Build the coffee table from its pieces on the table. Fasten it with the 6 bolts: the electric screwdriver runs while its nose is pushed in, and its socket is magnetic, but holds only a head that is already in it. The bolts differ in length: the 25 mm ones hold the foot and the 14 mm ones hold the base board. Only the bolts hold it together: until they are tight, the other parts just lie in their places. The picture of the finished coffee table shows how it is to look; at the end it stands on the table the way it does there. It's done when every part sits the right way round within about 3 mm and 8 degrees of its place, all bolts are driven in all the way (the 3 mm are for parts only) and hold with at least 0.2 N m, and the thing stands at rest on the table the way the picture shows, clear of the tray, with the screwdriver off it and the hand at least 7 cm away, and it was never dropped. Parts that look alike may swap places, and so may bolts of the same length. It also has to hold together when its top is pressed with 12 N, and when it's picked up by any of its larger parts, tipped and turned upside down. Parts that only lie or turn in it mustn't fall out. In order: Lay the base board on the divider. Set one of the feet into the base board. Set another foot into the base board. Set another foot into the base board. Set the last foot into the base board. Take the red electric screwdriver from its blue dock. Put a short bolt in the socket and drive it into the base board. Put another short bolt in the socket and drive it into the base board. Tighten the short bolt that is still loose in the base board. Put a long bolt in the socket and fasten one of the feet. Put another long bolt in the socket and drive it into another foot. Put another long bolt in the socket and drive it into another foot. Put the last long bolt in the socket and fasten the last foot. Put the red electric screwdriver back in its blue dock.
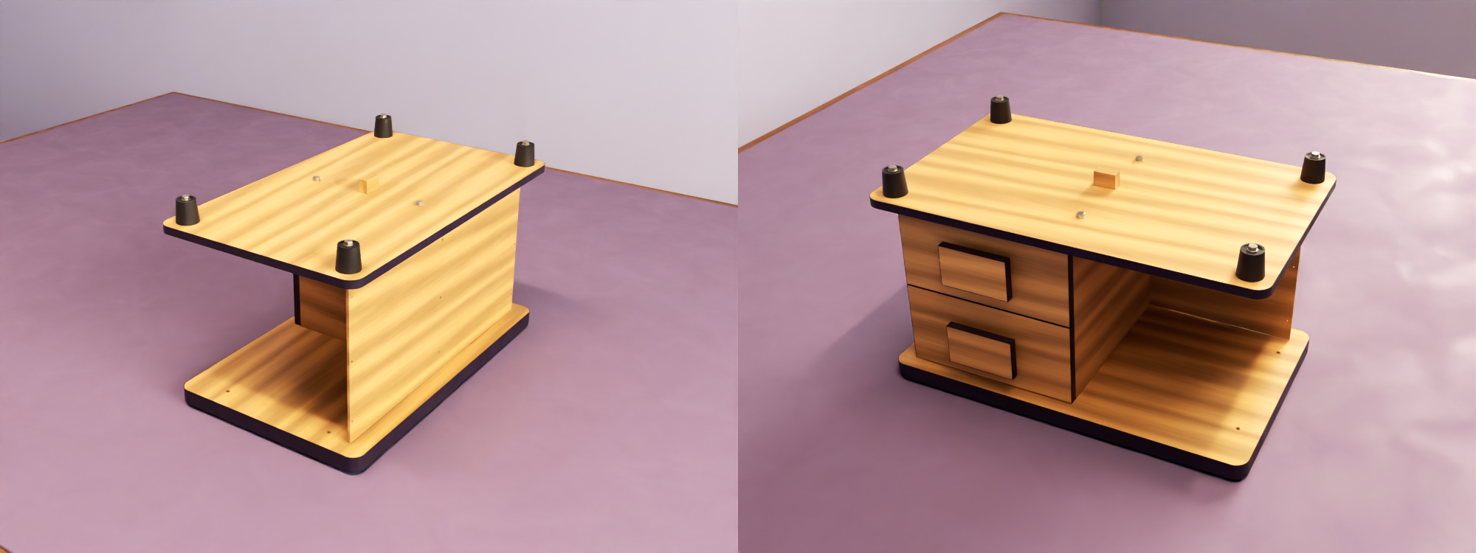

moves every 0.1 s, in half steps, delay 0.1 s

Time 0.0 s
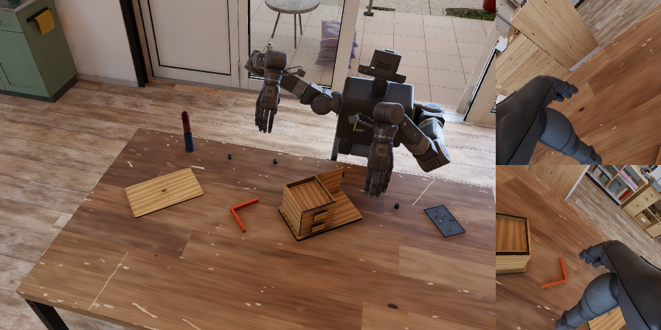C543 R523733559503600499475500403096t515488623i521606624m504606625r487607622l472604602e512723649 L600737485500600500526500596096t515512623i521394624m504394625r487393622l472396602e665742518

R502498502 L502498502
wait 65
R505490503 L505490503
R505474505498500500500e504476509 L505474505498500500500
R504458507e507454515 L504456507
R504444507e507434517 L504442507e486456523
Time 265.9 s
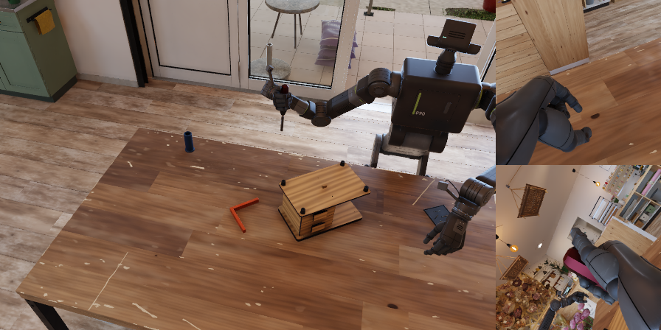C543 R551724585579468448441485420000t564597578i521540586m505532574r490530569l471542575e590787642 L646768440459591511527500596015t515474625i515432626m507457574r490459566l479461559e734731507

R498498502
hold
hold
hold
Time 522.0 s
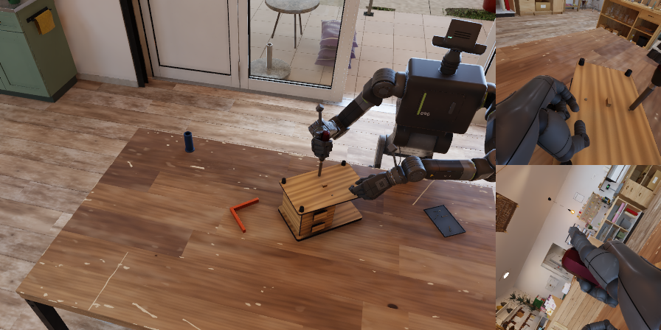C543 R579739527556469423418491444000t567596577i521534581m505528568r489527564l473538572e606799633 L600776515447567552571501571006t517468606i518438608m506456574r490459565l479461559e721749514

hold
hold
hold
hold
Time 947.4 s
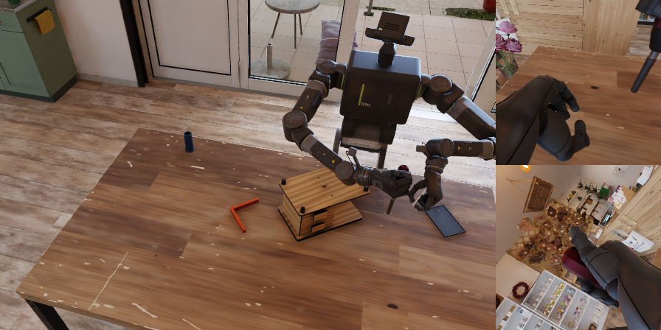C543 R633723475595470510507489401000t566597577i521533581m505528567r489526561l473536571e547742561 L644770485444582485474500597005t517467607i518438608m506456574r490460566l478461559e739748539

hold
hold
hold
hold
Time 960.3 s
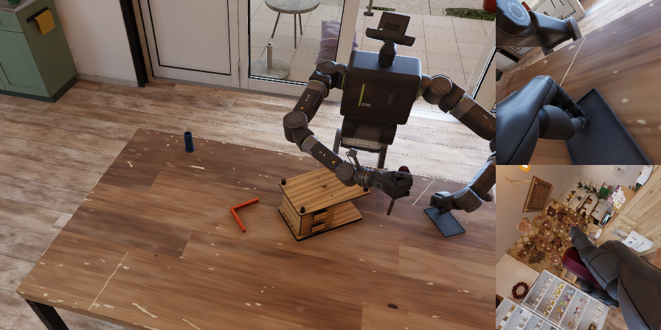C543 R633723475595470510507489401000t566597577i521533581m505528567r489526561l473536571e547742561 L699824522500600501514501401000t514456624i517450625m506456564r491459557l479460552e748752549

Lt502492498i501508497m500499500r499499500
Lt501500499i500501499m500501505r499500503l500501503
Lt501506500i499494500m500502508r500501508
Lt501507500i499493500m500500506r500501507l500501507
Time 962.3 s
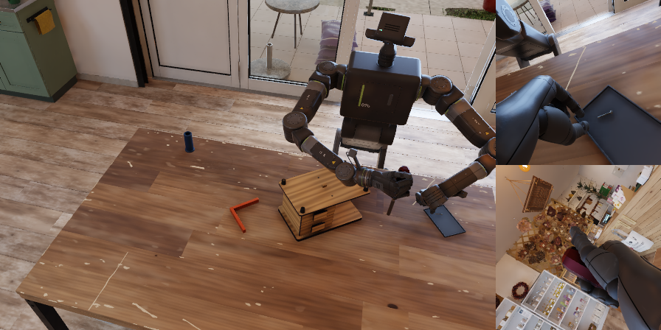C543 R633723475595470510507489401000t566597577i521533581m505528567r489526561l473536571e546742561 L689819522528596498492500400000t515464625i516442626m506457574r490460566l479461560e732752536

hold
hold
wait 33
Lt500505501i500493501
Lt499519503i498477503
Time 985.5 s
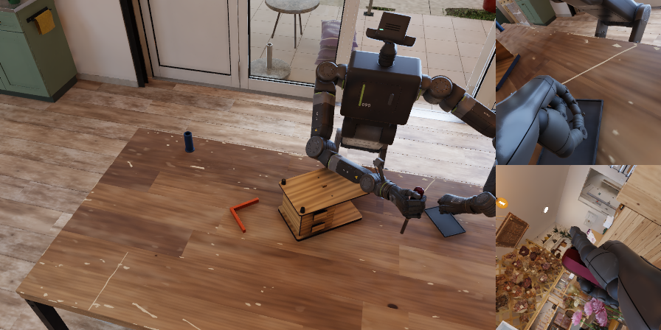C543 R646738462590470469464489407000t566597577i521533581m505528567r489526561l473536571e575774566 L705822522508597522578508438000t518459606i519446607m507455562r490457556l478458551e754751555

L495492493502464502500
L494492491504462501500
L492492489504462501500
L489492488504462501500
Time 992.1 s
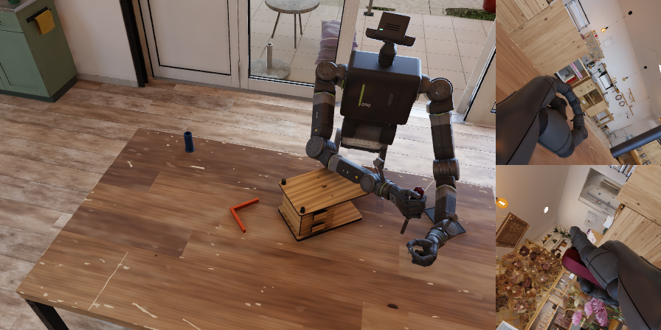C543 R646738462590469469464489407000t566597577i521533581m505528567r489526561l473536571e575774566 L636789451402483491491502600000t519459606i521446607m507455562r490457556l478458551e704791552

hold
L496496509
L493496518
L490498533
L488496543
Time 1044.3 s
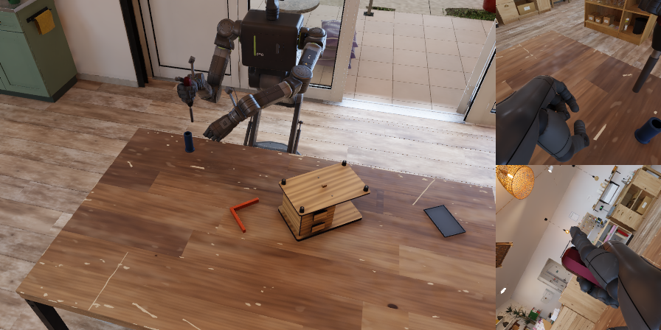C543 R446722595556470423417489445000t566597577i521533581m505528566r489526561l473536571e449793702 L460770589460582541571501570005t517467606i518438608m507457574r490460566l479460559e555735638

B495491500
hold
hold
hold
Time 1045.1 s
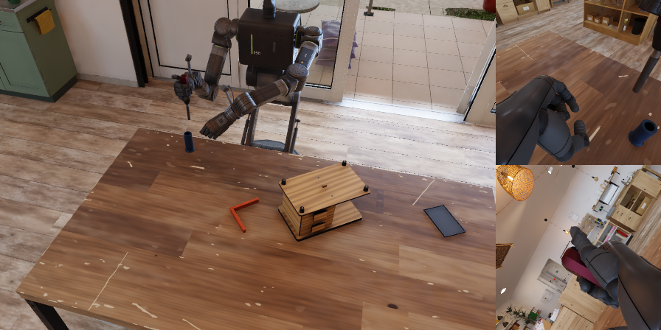C543 R443722598556470423417489445000t566597577i521533581m505528566r489526561l473536571e447793704 L457770592459582541571501570005t517467606i518438608m507457574r490460566l479460559e553735640

hold
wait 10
R503494504
R501484506500496502500e476492501
R500470512500492502500
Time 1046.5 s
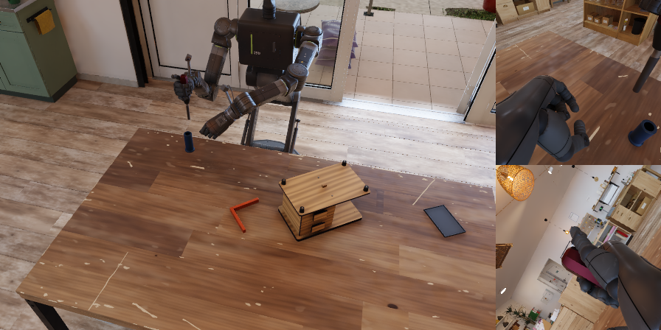C543 R443721598556470423418489444000t566597577i521533581m505528566r489526561l473536571e445792705 L457770591459582541571501570005t517467606i518438608m507457574r490460566l479460559e553735640

R497450525500482500500e427468504
R495444536502474500500
R493464546502466502500
R495498548500462502500
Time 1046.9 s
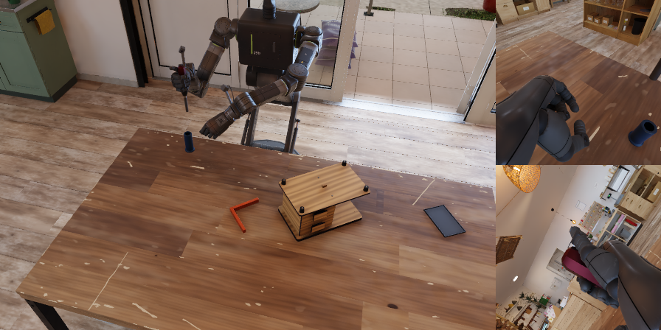C543 R443713605569470434429489431000t566597577i521533581m505528566r489526561l473536571e428785709 L457770591459582541571501570005t517467606i518438608m507457574r490460566l479460559e553735640

R494526540500468502500
R494542532500474502500
R495548525502480502500e450476557
R493558526502478502500e505522534
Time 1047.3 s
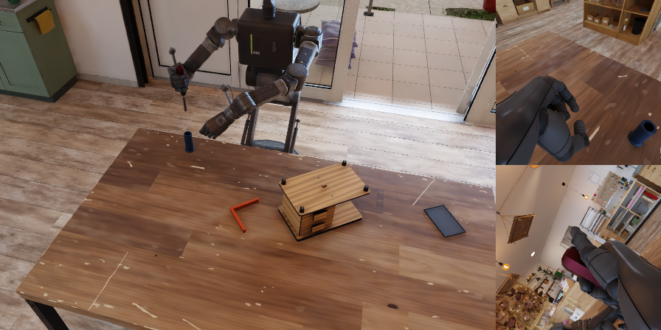C543 R441721612580470448443489418000t566597577i521533581m505528566r489526561l473536571e411778723 L457770592459582541571501570005t517467606i518438608m507457574r490460566l479460559e553735640

R498576533500472502500
R500590539498468500500
R496594542498468500500
R496592540498470500500i500499494
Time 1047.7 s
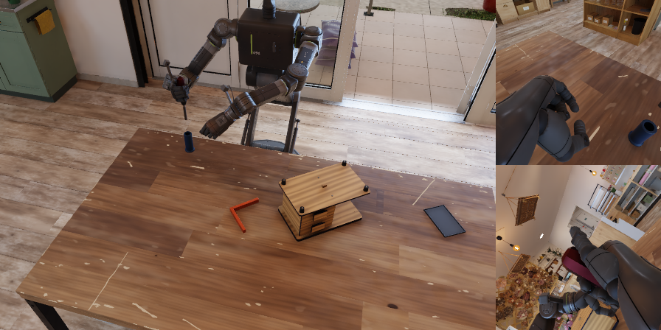C543 R440739620589470466461490408000t566597577i521533580m505528566r489526561l473536571e422790728 L457770591459582541571501570005t517467606i518438608m507457574r490460566l479460559e553735640

R498582533498476500500
R502566522500484502500
R504548509
R502526502500496502500
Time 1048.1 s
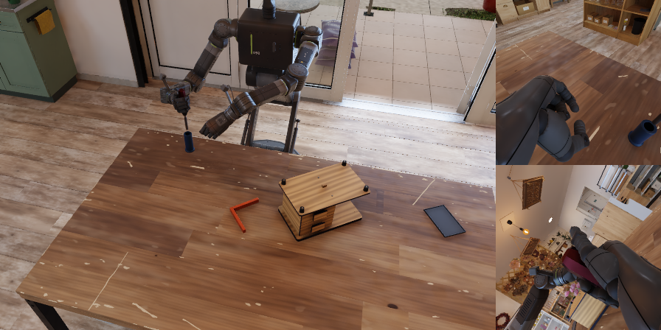C543 R440754625592470476472489405000t566597577i521533580m505528566r489526561l473536571e427794730 L457770592459582541571501570005t517467606i518438608m507457574r490460566l479460559e553735640

hold
hold
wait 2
R504496501
hold
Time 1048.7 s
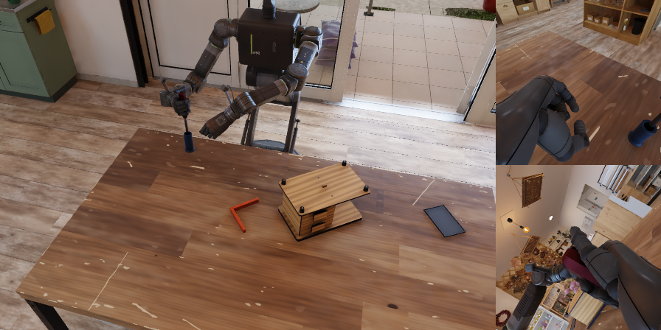C543 R440755625592470477473489404000t566597577i521533580m505528566r489526561l473536571e428795729 L457770592459582541571501570005t517467606i518438608m507457574r490460566l479460559e553735640

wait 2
R502500502
R503506504
R505508503
R504508501
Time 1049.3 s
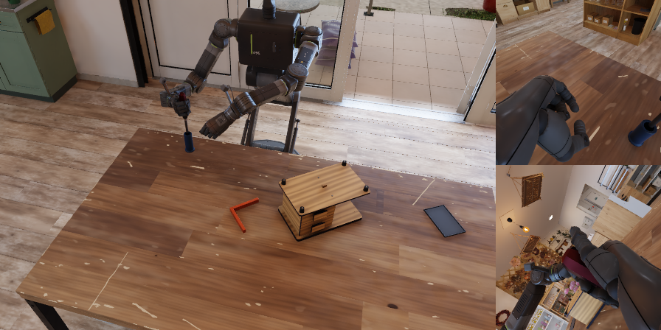C543 R440757625592470477473489404000t566597577i521533580m505528566r489526561l473536571e429795729 L457770592459582541571501570005t517467606i518438608m507457574r490460566l479460559e553735640

R504508501
R502510502
R502508502
R502508502
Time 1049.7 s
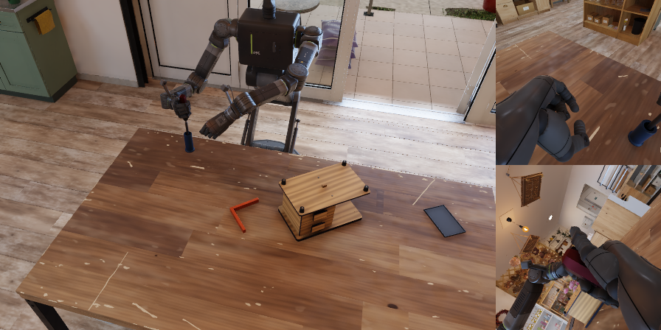C543 R440759625592470477473489404000t566597577i521533580m505528566r489526561l473536571e430796729 L457770592459582541571501570005t517467606i518438608m507457574r490460566l479460559e553735640

R504508501
R504508501
R502508502
R502508502
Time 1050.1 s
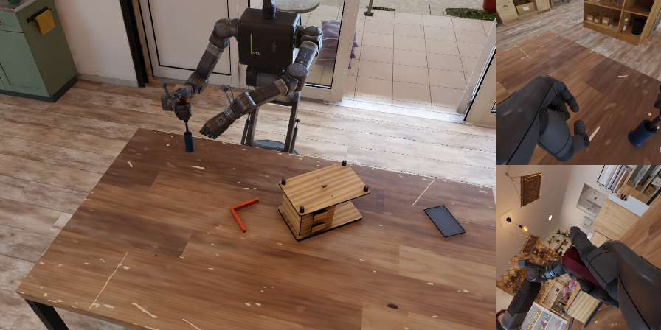C543 R440762625592469477473489404000t566597577i521533580m505528566r489526561l473536571e431796730 L457770592459582541571501570005t517467606i518438608m507457574r490460566l479460559e553735640

R502508502
R504506501
R502506502
R502508502
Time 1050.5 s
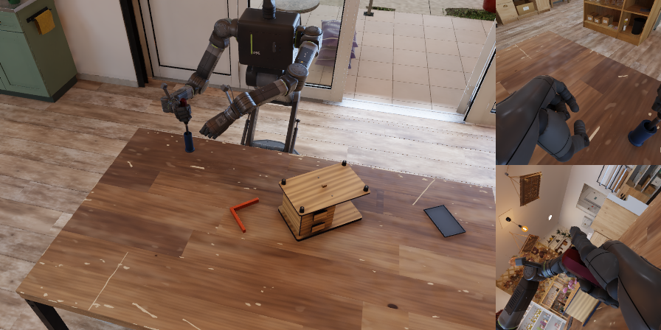C543 R440765625592470477473489404000t566597577i521533580m505528566r489526561l473536571e431797730 L457770592459582541571501570005t517467606i518438608m507457574r490460566l479460559e553735640

R502508502
R504508501
R504508501
R504508501
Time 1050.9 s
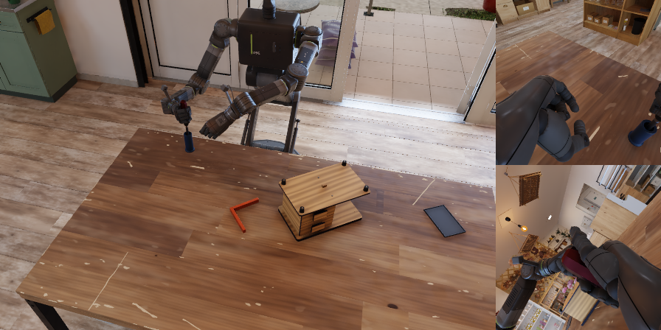C543 R440767625592470477473489404000t566597577i521533580m505528566r489526561l473536571e432797729 L457770592459582541571501570005t517467606i518438608m507457574r490460566l479460559e553735640

R502506502
R502506502
R502508502
R502508502
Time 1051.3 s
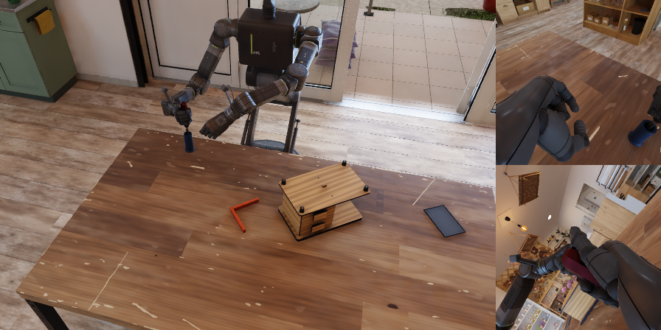C543 R440769625592469477473489404000t566597577i521533580m505528566r489526561l473536571e433798729 L457770592459582541571501570005t517467606i518438608m507457574r490460566l479460559e553735640

R502508502
R502508502
R502508502
R502506502
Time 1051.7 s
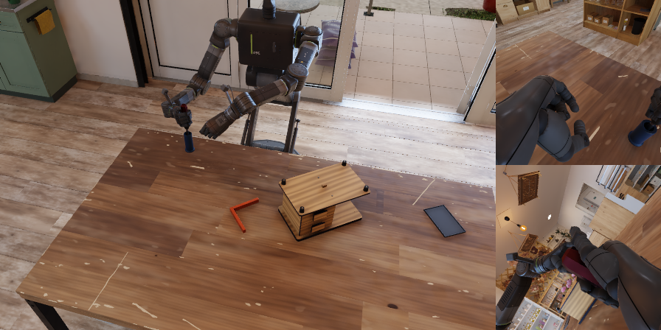C543 R440772625592470477473489404000t566597577i521533580m505528566r489526561l473536571e434798729 L457770592459582541571501570005t517467606i518438608m507457574r490460566l479460559e553735640

R503506504
R504508501
R504508501
R502508500
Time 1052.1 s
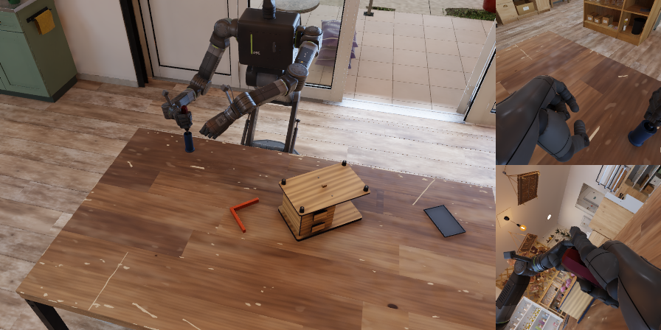C543 R440774625592469477473489404000t566597577i521533580m505528566r489526561l473536571e435799729 L457770592459582541571501570005t517467606i518438608m507457574r490460566l479460559e553735640

R502508502
R502508502
R502508502
R502508502
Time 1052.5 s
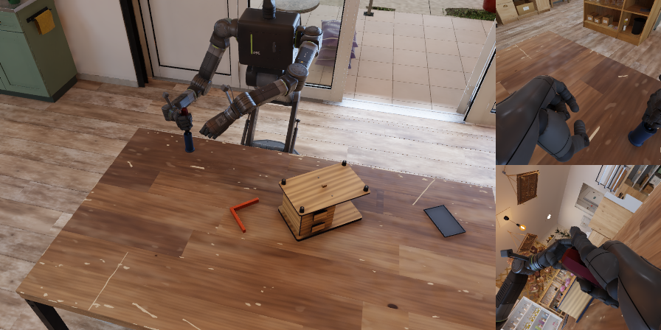C543 R440777625592469477473489404000t566597577i521533580m505528566r489526561l473536571e435799729 L457770592459582541571501570005t517467606i518438608m507457574r490460566l479460559e553735640

R502506502
R502506502
R502508502
R504508501
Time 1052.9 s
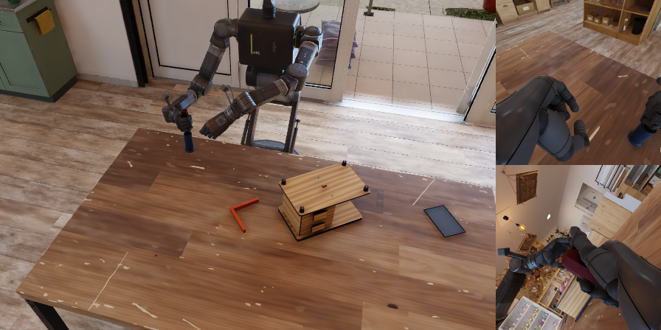C543 R440779625592469477473489404000t566597577i521533580m505528566r489526561l473536571e436799729 L457770592459582541571501570005t517467606i518438608m507457574r490460566l479460559e553735640

R504508501
R505506503
R503508504
R502508502r500501495
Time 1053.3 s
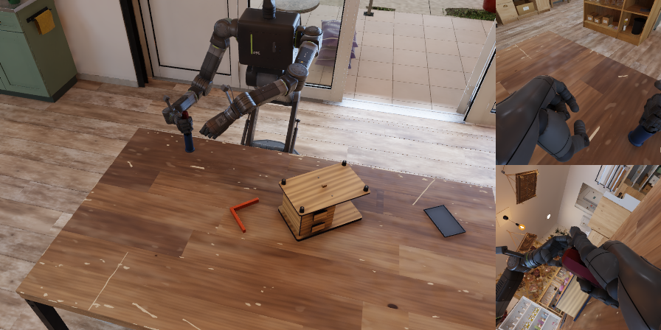C543 R440781625593470477473489404000t566597577i521533580m505528566r489526561l473536571e437799728 L457770592459582541571501570005t517467606i518438608m507457574r490460566l479460559e553735640

R502494502
hold
hold
hold
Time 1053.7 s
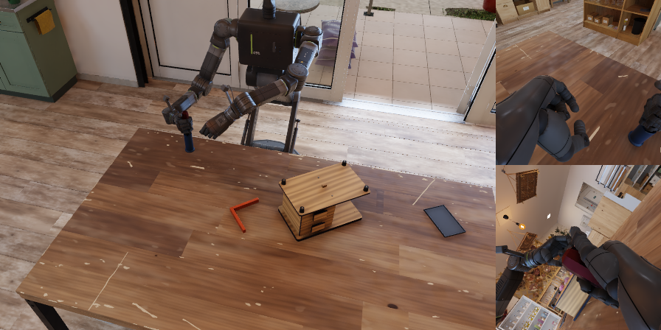C543 R440781625593470477473489404000t566597577i521533580m505528566r489526561l473536571e437799728 L457770592459582541571501570005t517467606i518438608m507457574r490460566l479460559e553735640

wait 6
Rt498499502i500501495m500502497r500502498l500501498
Ri501509498m500509507r500509507l499504497
Rt499499502i501517499m500521515r499519515l498510497
Rt499499503i501517498m500525515r499523515l498508497
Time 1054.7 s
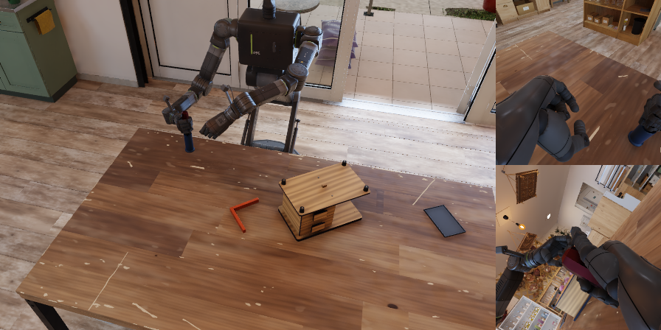C543 R440781625593470477473489404000t564599575i521541585m505534573r489532569l472541574e436799728 L457770592459582541571501570005t517467606i518438608m507457574r490460566l479460559e553735640

Rt500499503i501513495m500522511r499521511l499506496
R506498499498500500500t500497507i501509492m500518503r499516505l499503494
R504498499t499496508i501511498m501522510r499520510l499505499
R503498504t497495510i501510497m500520510r500518509
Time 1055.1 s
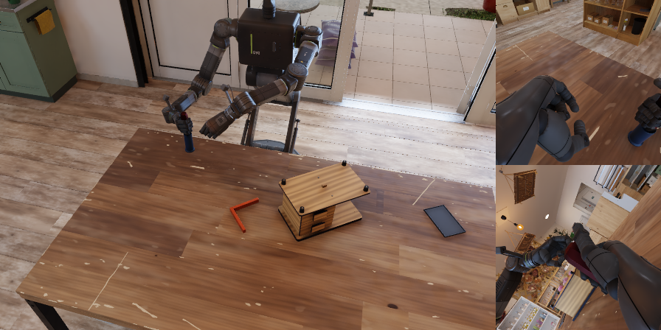C543 R439781625592470476472490405000t569599571i522553589m505552586r488549582l471552576e436799729 L457770592459582541571501570005t517467606i518438608m507457574r490460566l479460559e553735640

R499496506t496495511i501514503m499522512r499521513l499505503
R494496509t494496510i500519504m500510511r499509511l498507507
R491496508t492497510i500517503m500503507r500503508l498508508
R493496505t490499509i500524506m500509510r500508509l498512508
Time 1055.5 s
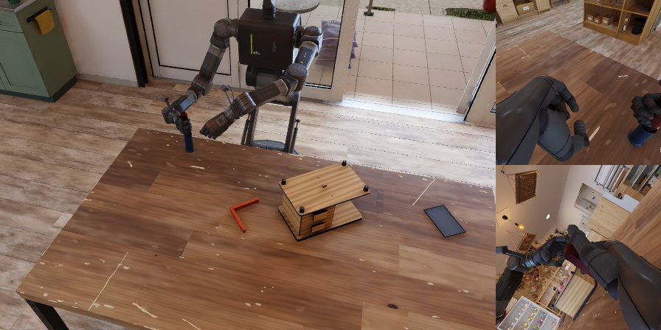C543 R438781626592470477473489404000t570594578i522570597m505576602r487571598l469560583e436799729 L457770591459582541571501570005t517467606i518438608m507457574r490460566l479460559e553735640

R492496502t490500507i501522504l499509505
R489500498t491502504i501517503l500504504
R485500495t500503497i501498503
R474498491t503503494i501489503
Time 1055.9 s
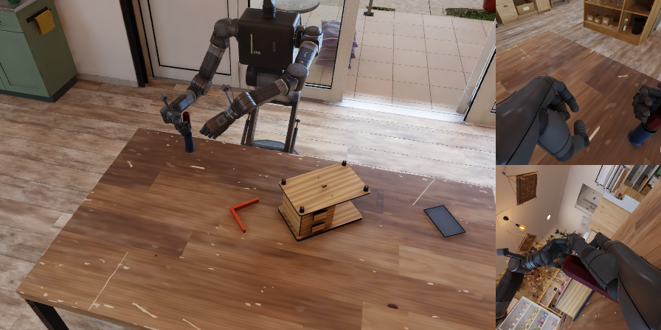C543 R436781626592470477473489404000t560593586i523594602m504584610r487578605l468570590e435798728 L457770592459582541571501570005t517467606i518438608m507457574r490460566l479460559e553735640

R461496489t504502495i500488502
R453496489i500493501
R446496484t501500499
R441496479
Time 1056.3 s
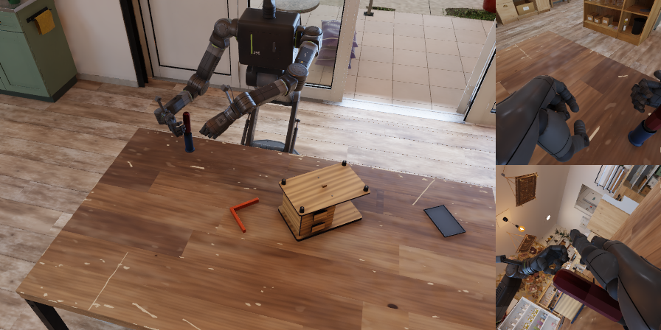C543 R427781624592470477473489404000t564596581i523581605m504584610r487578605l468569591e430794722 L457770592459582541571501570005t517467606i518438608m507457574r490460566l479460559e553735640

R441488479
R443476481
R450456483
R461438487
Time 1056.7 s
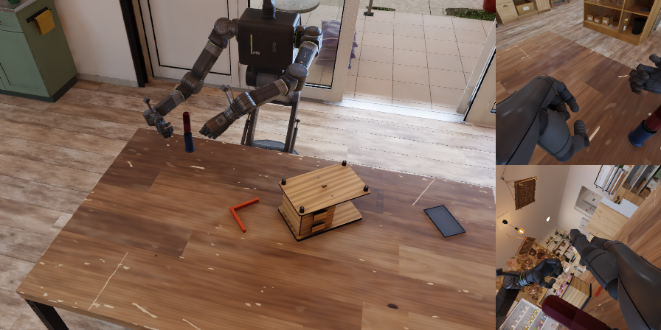C543 R414778619592469477473489404000t564596580i523580605m504584610r487578605l468569591e423784713 L457770591459582541571501570005t517467606i518438608m507457574r490460566l479460559e553735640

R474426491
R485420495
R493424495
R498436498
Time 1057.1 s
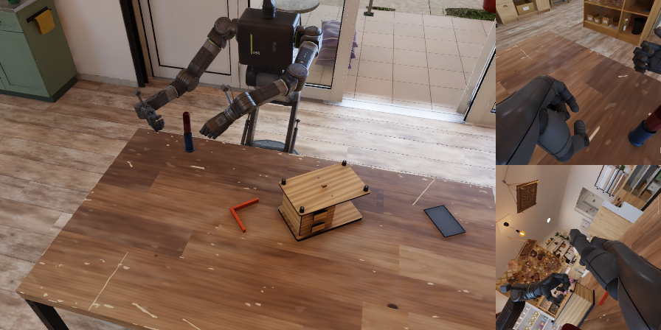C543 R409763617593470477473489404000t564596580i523580605m504584610r487578605l468569591e419780711 L457770592459582541571501570005t517467606i518438608m507457574r490460566l479460559e553735640

R502458502e489492504
R503478504
hold
hold
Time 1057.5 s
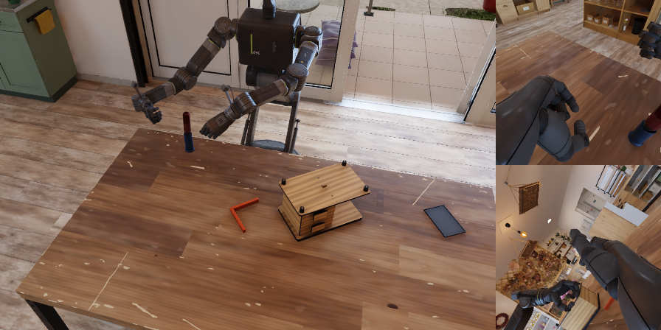C543 R408756617593470477473489404000t564596580i523580605m504584610r487578605l468569591e418779712 L457770592459582541571501570005t517467606i518438608m507457574r490460566l479460559e553735640

hold
R504498501
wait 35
Lt501502501i500499500
Lt500508501i499493500
Lt499512501i498488500
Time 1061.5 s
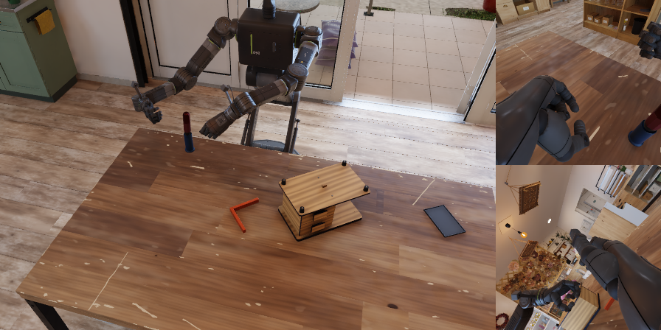C543 R408756617593470477473489404000t564596580i523580605m504584610r487578605l468569591e418779712 L457770592459582541571501570006t517468606i518437608m507457574r490460566l479460559e553735640

Lt498515503i498484502
Lt497515508i498484509
Li499490508
Lt499506504
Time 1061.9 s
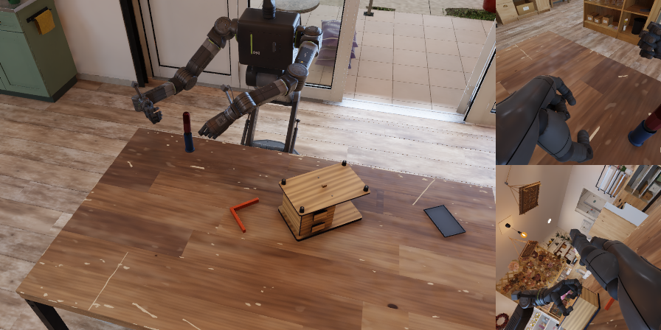C543 R408756617593470477473489404000t564596580i523580605m504584610r487578605l468569591e418779712 L457770592459582541571501570033t515486612i515418614m507457574r490460566l479460559e553735640

Lt499503502
Lt500502501
Lt501501501
hold
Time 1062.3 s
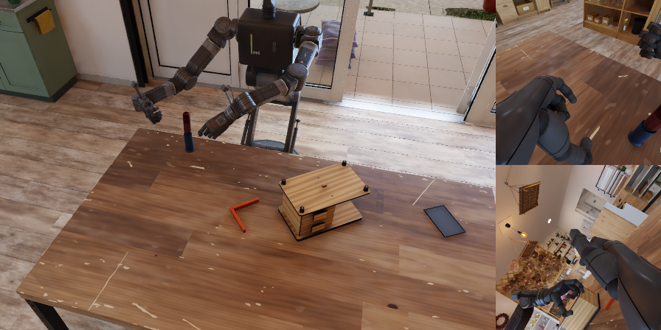C543 R408756617593470477473489404000t564596580i523580605m504584610r487578605l468569591e418779712 L457770592459582541571501570039t514491615i515416616m507457574r490460566l479460559e553735640

hold
hold
hold
hold
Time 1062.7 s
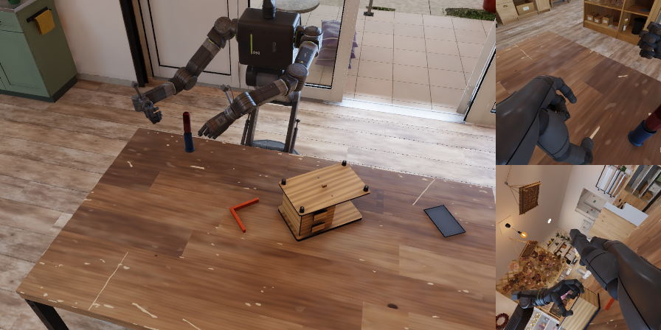C543 R408756617593470477473489404000t564596580i523580605m504584610r487578605l468569591e418779712 L457770592459582541571501570039t515491616i515416616m507457574r490460566l479460559e553735640

hold
hold
hold
hold
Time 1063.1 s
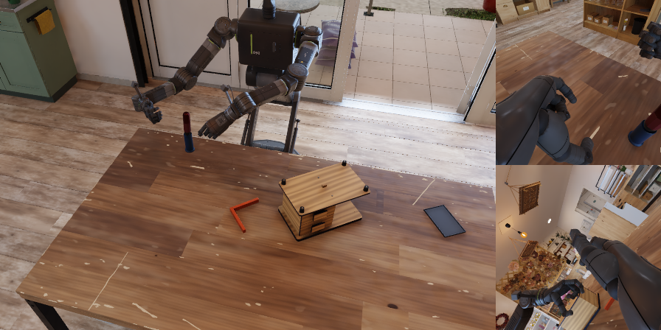C543 R408756617593470477473489404000t564596580i523580605m504584610r487578605l468569591e418779712 L457770592459582541571501570039t515491616i515416616m507457574r490460566l479460559e553735640

done
